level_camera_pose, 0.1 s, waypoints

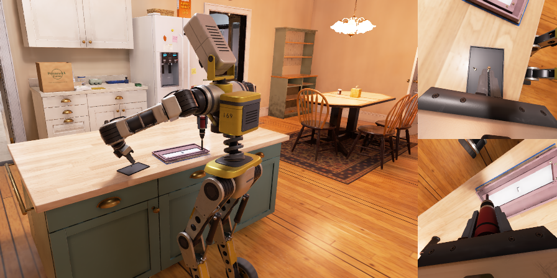R -31 447 1682, 0 100 0, -94 0 -35, 35. L -394 571 1411, 35 84 41, 73 3 -68, 2. Base. Camera 620, 1 30 95, 100 -2 0
R492612670500600500406500465035 L401643603535584541573503432002 B500500500

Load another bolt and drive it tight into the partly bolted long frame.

R492612670500600500406500465000 L401642603541576550576501435000
